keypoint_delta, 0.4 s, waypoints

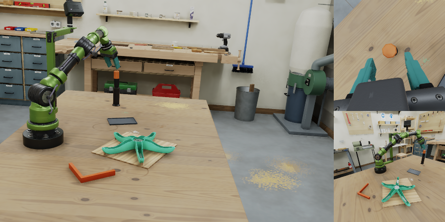R -290 373 2013, 27 88 39, 82 0 -57, 56. Camera 626, 2 30 95, 100 -7 0

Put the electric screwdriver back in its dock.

done
